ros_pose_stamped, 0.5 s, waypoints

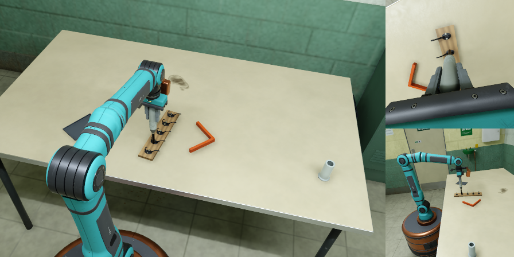R 508 182 168, 1 0 -100, -29 96 0, 30. Base. Camera -300 -555 1199, 59 39 -71, 60 -80 5
pose: {position: {x: 0.5082, y: 0.1818, z: 0.1679}, orientation: {x: -0.147, y: 0.989, z: -0.001, w: 0.003}}
gripper: {position: 0.0298}
base: {forward: 0.0000, left: 0.0000, turn_left: 0.000}

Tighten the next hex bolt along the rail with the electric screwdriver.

pose: {position: {x: 0.5081, y: 0.1817, z: 0.1635}, orientation: {x: -0.147, y: 0.989, z: -0.001, w: 0.003}}
gripper: {position: 0.0012}
